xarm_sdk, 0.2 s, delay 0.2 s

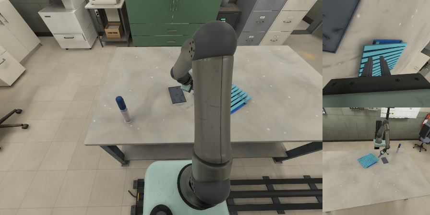R 570 -87 84, 22 -63 -75, 68 -45 58, 18. Base. Camera 4 148 674, 57 -1 -82, -2 -100 0
arm.set_servo_cartesian([570.0, -86.6, 83.6, 142.2, 19.1, 42.5])
arm.set_gripper_position(139)
base.move(0.0, 0.0, 0.0)

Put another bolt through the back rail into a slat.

arm.set_servo_cartesian([573.6, -32.0, 72.1, 150.6, 35.5, 70.1])
